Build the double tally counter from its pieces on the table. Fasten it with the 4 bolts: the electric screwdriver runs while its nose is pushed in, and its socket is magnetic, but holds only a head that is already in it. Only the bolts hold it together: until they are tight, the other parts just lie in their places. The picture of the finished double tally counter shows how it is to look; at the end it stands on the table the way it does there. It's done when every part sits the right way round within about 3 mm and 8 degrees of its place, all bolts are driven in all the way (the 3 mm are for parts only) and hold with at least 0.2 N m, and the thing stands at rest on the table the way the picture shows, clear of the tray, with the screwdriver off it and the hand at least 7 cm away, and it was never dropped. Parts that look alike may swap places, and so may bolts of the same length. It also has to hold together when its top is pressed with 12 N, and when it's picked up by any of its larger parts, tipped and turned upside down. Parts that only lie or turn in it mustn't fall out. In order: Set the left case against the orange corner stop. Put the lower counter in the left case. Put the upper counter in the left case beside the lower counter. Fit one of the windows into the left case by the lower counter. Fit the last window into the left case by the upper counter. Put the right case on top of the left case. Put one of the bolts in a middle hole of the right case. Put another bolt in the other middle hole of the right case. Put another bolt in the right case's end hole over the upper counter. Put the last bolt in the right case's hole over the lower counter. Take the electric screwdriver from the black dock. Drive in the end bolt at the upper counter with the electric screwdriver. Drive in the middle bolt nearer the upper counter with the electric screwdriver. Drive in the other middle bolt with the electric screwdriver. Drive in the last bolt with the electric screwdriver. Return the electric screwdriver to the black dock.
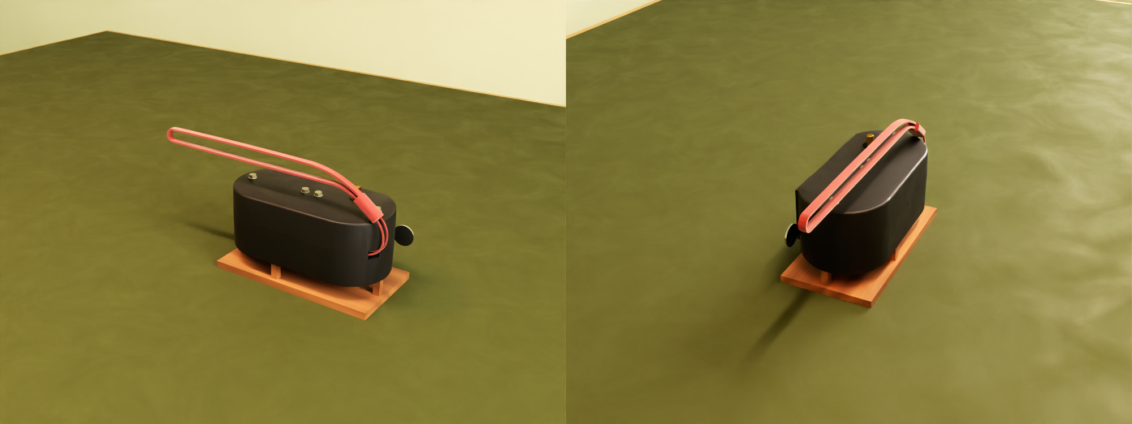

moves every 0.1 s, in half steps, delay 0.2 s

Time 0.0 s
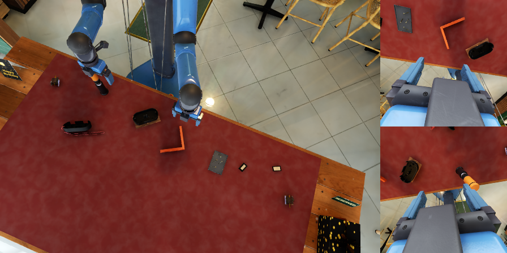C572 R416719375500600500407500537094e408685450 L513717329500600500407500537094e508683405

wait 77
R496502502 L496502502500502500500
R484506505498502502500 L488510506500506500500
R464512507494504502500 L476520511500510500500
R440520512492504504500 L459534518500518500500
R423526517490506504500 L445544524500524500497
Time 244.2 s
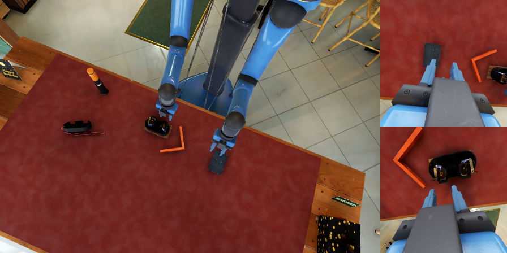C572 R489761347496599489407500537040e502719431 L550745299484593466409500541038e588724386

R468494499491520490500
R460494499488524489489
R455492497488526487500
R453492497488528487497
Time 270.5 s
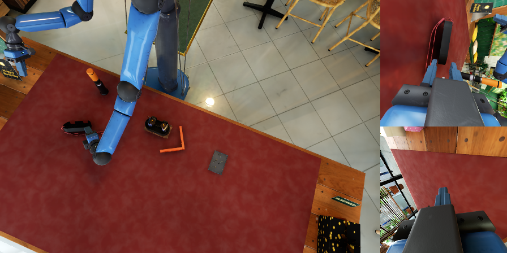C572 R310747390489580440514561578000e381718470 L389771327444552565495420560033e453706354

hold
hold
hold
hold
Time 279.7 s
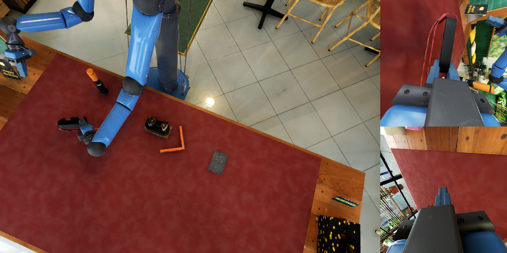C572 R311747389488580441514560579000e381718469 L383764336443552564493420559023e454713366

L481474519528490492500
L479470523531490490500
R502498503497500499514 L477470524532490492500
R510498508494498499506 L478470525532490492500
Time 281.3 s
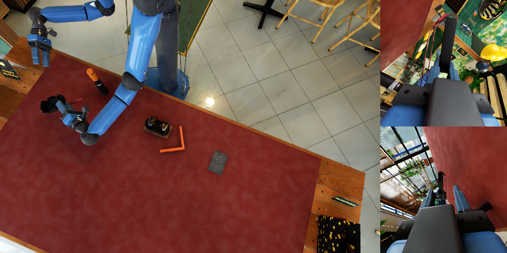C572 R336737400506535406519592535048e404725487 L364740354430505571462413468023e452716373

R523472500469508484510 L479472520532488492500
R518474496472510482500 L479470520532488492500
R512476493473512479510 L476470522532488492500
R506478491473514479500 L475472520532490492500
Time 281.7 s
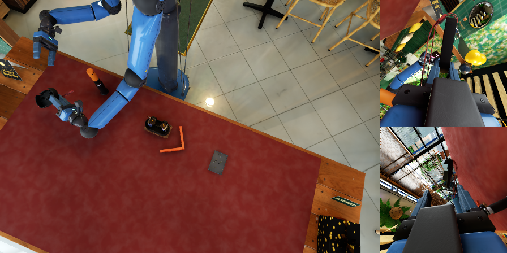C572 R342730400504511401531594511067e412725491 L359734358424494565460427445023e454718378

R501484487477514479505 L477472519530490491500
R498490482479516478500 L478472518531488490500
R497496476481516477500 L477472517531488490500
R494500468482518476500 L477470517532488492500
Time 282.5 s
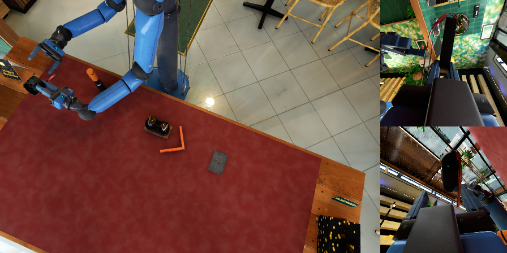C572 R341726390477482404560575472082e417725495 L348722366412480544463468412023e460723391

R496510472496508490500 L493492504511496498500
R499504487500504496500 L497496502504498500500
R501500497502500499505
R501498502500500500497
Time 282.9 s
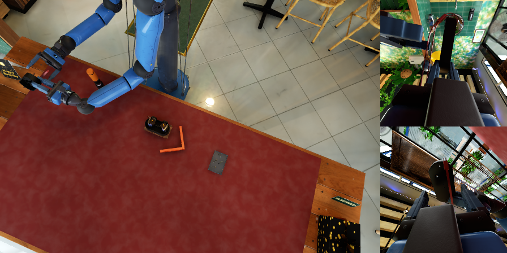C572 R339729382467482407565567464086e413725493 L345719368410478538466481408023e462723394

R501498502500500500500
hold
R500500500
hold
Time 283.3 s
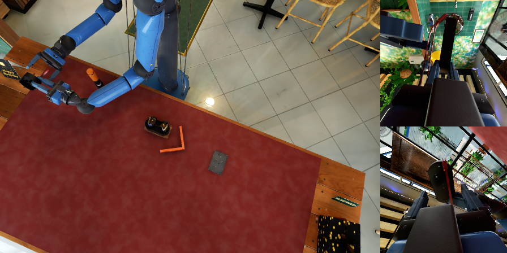C572 R339729382467482407566566464084e413725493 L345719368410478538466481408023e462723394

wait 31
R499498494
R494496487
R491494478
R486494471498502501500
R485494469
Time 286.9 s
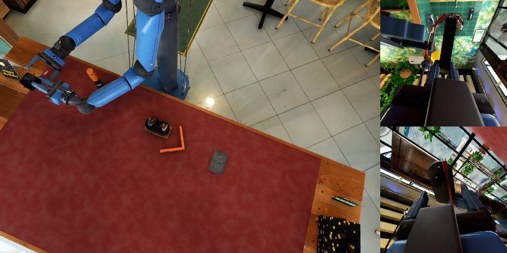C572 R339729380468482407566566464084e412725492 L345719368410478538466481408023e462723394

R487494468
R490494473
R491494478
R493496481
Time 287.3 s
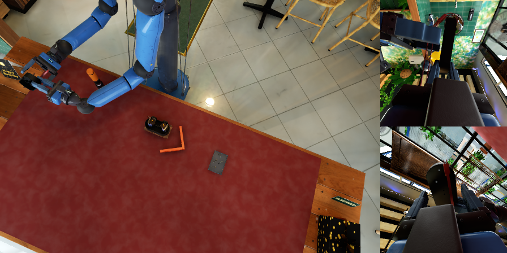C572 R336727373467481408565566463084e407725487 L345719368410478538466481408023e462723394

R496498486
R497500492
R500498496
hold
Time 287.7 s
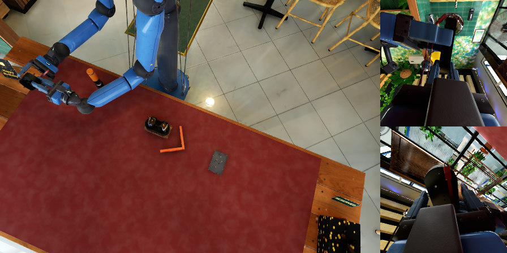C572 R334727369467481408565566463084e404725484 L345719368410478538466481408023e462723394

hold
R498498501500500500460
R498500501500500500460
R500500500500500500460
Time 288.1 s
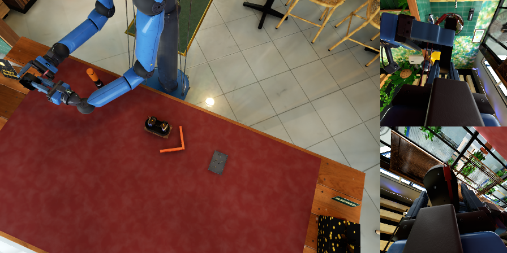C572 R334727368467481408565566463084e404725483 L345719368410478538466481408023e462723394

hold
hold
R501498502500500500460
R501498502500500500490
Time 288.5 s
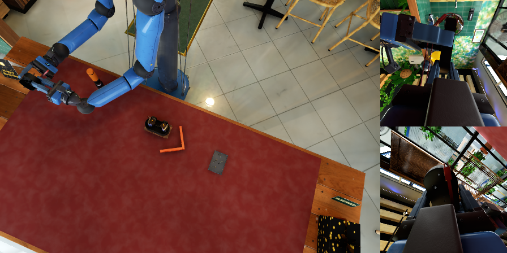C572 R334727368467481408565566463066e404725483 L345719368410478538466481408023e462723394

R500498500500500500490
R500500500500500500490
hold
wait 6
L500498500502498499500
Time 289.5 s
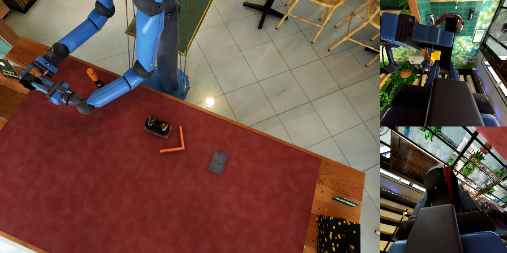C572 R334727368467481407565566463066e404725483 L345719368410478538466481408023e462723394

hold
hold
L500498500500498500500
L500498500500500500515
L500498500500500500510
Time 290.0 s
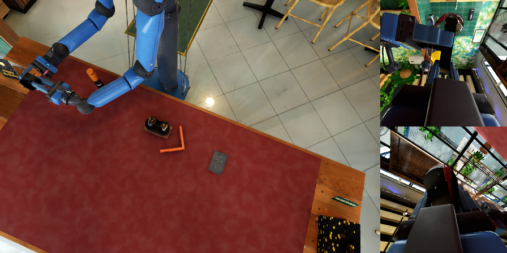C572 R334727368467482407566566464066e404725483 L345719368410478538466481408023e462723394

R500498500501502502500
hold
hold
hold
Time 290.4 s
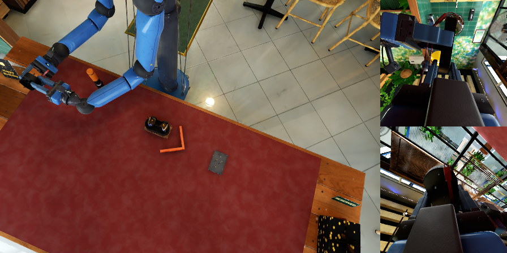C572 R334727368467482408565567463066e404725483 L345718368410478538466481408033e462723394

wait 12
L502500499
L505502497
L513504494
L524506492
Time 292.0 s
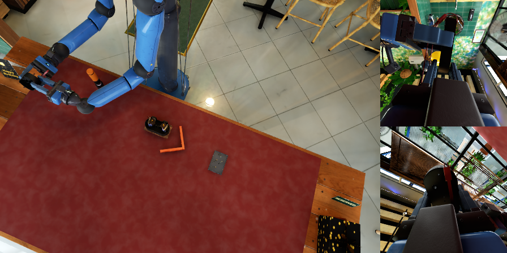C572 R334727368466482408565567463066e404725484 L346719368410478538466481408033e462723394

L535506488
L543508482497500499500
R503500501501498502500 L540504477491500496500
R506502499501496506500 L532498475482502494500
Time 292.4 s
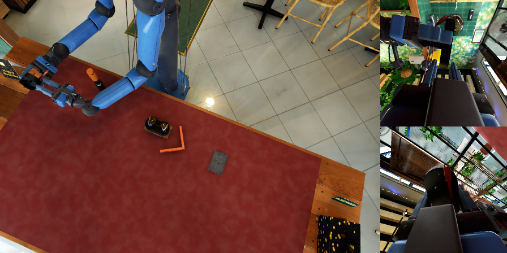C572 R334727368466482408565567463066e404725483 L352720366410479538466480408033e464724395

R510502494504494514500 L520492476476506492500
R514504489508490521500 L509486473470506490500
R518506487509486525500 L506486472466506491500
R520506487510484527500 L506484472465506489500
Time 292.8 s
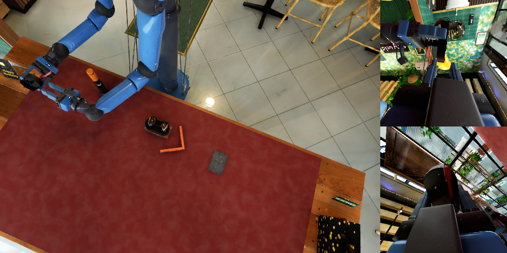C572 R336727368471482406561573467066e404725483 L358719360410489542463469413033e466724394

R522506486510484531500 L508484471465506489500
R522506486510484531500 L510484470466506491500
R522506486511484529500 L511486472466506491500
R522506486511482529500 L511484472465506489500
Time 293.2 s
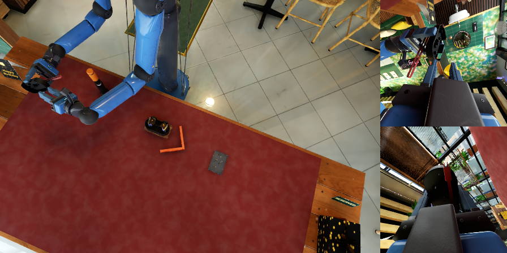C572 R340729364486484402546587480066e401725481 L360716354412508547456450426033e462722388

R522508486509482530500 L511484472465506489500
R523510488509482530500 L509484473465506489500
R521508489509482530500 L510484470466506488500
R521508489511482529500 L510482468468506490500
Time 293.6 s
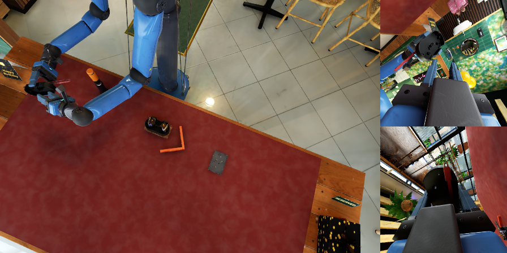C572 R345731361502490400527596491066e398724478 L362713347415528546448436443033e459720382

R521510489510482527500 L510482468466506491500
R520508487508482528500 L511484469465506489500
R521510489509482530500 L511484469465506489500
R521510489511482529500 L510484468466506491500
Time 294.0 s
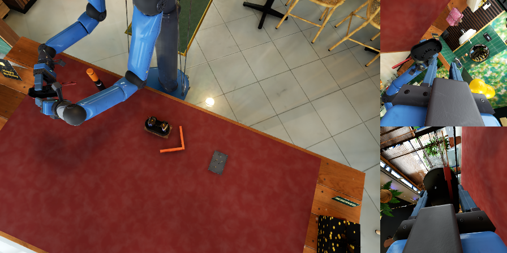C572 R350733359517500401506600501066e395723475 L364709340420546540441428464033e455717376

R520510490510480527500 L511484469466506491500
R518510491510480527500 L513482468465504489500
R520510490510482527500 L512482466465504489500
R520510490510482527500 L510482468466506488500
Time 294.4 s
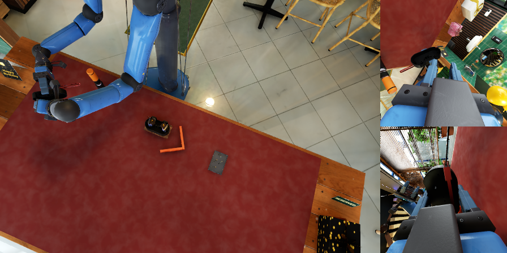C572 R354735356530512405483598507066e391722471 L367706333426561529434426486033e451714371

R520510490510480527500 L510482468466506488500
R520510490510480527500 L509482466465506489500
R519510488510480527500 L511482465465506489500
R518510491510480527500 L512482466466506491500
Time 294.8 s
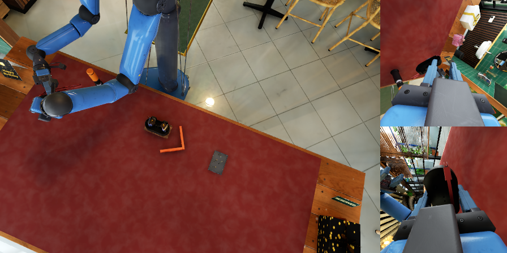C572 R358738354540526412462592510066e388720466 L369702326433573514428431508033e447711367

R518510491510478527500 L509480466466506491500
R518510491511478526500 L511480465465504489500
R516510492511480526500 L511480465465504489500
R518510491511480526500 L512480466465506489500
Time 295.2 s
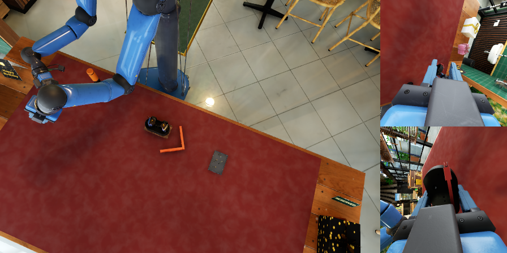C572 R362740352546542422442581509066e386718461 L371698318439579496424442529033e444708364

R518510491511480526500 L512478466465506489500
R518510491511478526500 L510478468468506490500
R517512494511478526500 L509478466466506491500
R515510493511480526500 L508476464465504489500
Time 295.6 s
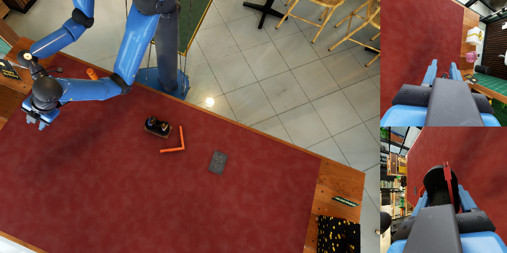C572 R366743350548557433426567505066e384715455 L374694310445580477421459546033e441707364

R515510493513480525500 L511476465465504489500
R515510490513480525500 L511476465466506491500
R515510490513478525500 L510478468466506491500
R516510492514478526500 L509476469468504490500
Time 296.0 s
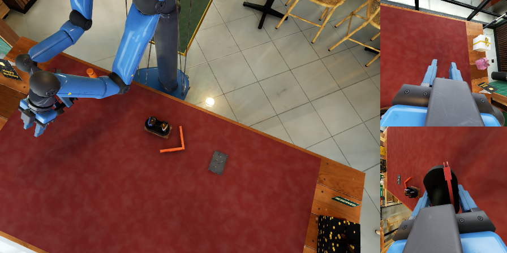C572 R369746348545572447414551497066e384712449 L376689302450576459421479558033e439706364

R516510492514480526500 L507478474473504491500
R514510492515480524500 L504484483481502496500
R514508492515480524500 L502492492489500497500
R514508492516482525500
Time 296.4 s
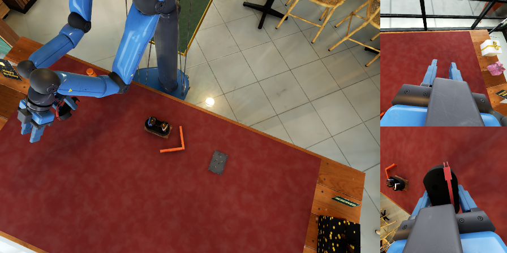C572 R373748346537585462407534487066e385708441 L378684295453568445423498563033e439706365

R514510492516482525500
R514508492517480523500
R515508490517482523500
R513510490518482524500 L500500500
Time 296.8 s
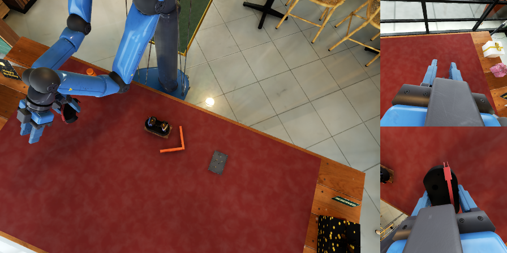C572 R376751345524594478405519476066e388703433 L378683295453567442422500563033e439707365

R514510492518482524500
R514506492518484524500
R512504493514486519500
R508500495508490514500
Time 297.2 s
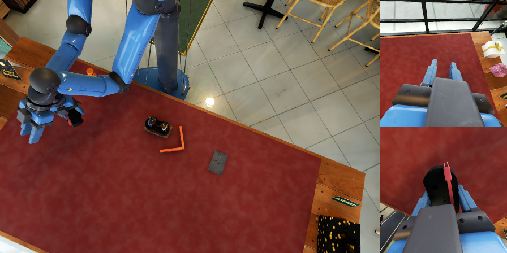C572 R379753342509599494407506465066e392696425 L378684295453567442422500563033e439707365

R503500498504496507500
hold
R500498500500500500500
hold
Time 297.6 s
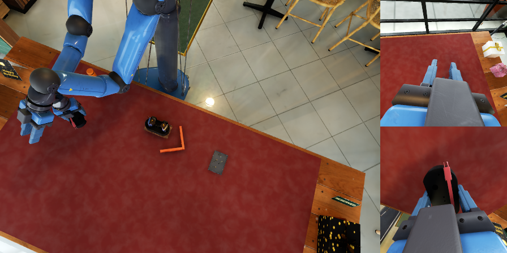C572 R380753341500600500409500459066e395691420 L378684295453567443422500563033e439707365

hold
hold
B500500505
B499499515
B497499526
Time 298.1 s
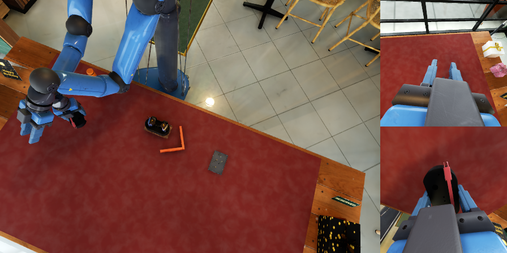C572 R380753341500600500409500459066e395691420 L378684295453567443422500563033e439707365

B495499536
R503498501 B495499546
B494499555
B493499563
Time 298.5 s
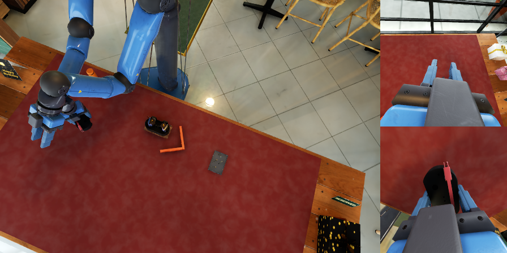C572 R389753337501600500412501453066e399691416 L390684290458567439418500557033e447707365

B493498569
B493498573
B492498576
B491498577
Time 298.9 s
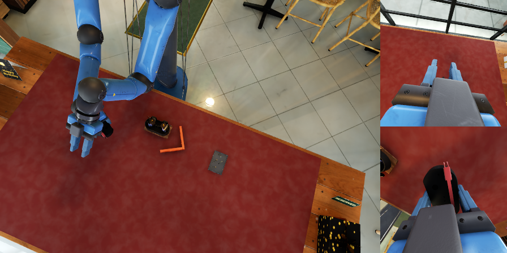C572 R416753328500600501423501437066e410691408 L426684283470567432409500541033e467707367

B491498576
B492498573
B493498570
B494499564
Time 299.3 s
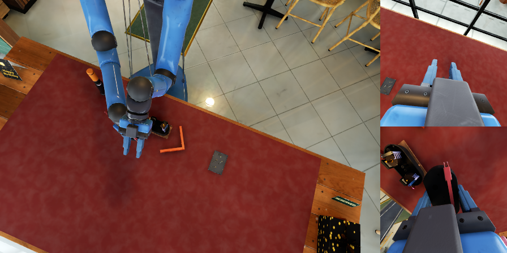C572 R450753325500600501439500420066e426691401 L471684283486567427402500518033e491707375

B494499557
B495499548
B496499539
B497499529
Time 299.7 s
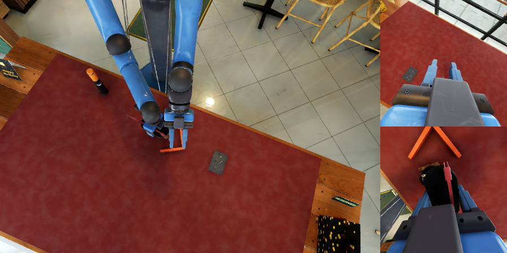C572 R479753329500600500456500410066e440691398 L508684292501567426400500498033e509707385

B498500517
B499500507
hold
hold
